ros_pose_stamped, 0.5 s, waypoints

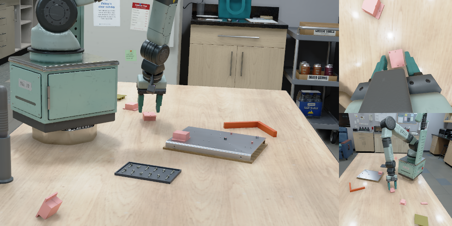R -13 345 43, -31 19 -93, 52 86 0, 51. Camera 1439 -890 502, -71 66 -24, 67 74 4
pose: {position: {x: -0.0127, y: 0.3451, z: 0.0425}, orientation: {x: -0.264, y: -0.947, z: -0.050, w: 0.177}}
gripper: {position: 0.0510}

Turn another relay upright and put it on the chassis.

pose: {position: {x: -0.0089, y: 0.3451, z: 0.0190}, orientation: {x: -0.260, y: -0.948, z: -0.048, w: 0.179}}
